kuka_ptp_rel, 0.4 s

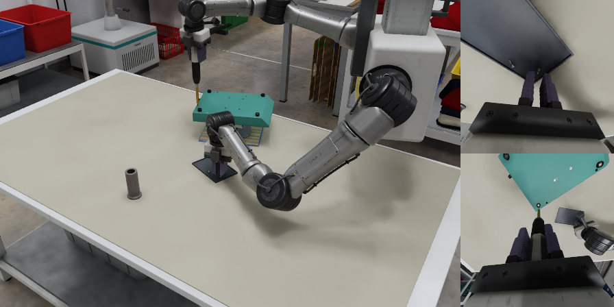R joints 101 23 -93 67 96 -102 -24, 638 -171 343, -4 -10 -99, -92 38 0, 28. L joints 39 12 -48 90 34 -110 129, 511 68 36, 1 7 -100, -99 17 0, 14. Torso joints 312. Base. Camera 228 1299 899, 17 -83 -53, -98 -19 -1

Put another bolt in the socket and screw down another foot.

R: GRIP(0.1)
L: PTP_REL {A1 -0.84, A2 0.33, A3 -0.23, A4 -1.12, A5 -0.64, A6 1.83, A7 -0.76}
